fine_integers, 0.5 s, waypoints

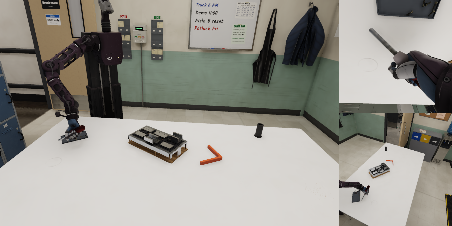R 485 -482 83, 70 -64 -33, 1 47 -88, 0, tips 30 53 86, 17 29 60, 5 28 60, -7 24 57, -18 24 55. Base. Camera 1539 -703 671, -68 61 -41, 66 75 2
48512,-48171,8331,-4913,20824,-12526,0,3006,5310,8620,1668,2927,5969,463,2752,6013,-731,2419,5656,-1773,2372,5547,0,0,0

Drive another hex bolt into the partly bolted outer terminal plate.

47678,-47426,6793,-1311,23872,-12581,0,2878,5515,8527,1741,3840,4488,433,3830,4998,-901,3523,4569,-1845,3453,3647,-2,-7,2
